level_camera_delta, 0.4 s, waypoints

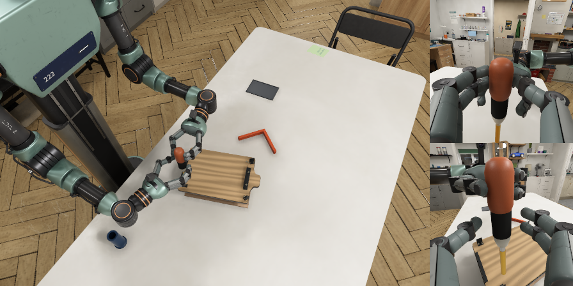R -160 829 474, 66 4 75, 75 -2 -66, 55, tips 0 -37 145, 12 35 146, -12 35 146. L -153 781 486, -36 1 -93, -93 0 36, 27, tips 0 22 145, 12 -23 146, -12 -23 146. Base. Camera 1088, -4 83 56, 100 5 0

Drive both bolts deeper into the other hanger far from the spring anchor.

R497500498500500500501t500500500i500500500m500500500 L497499498500500500486t500468485i500526489m500529487 B510525500
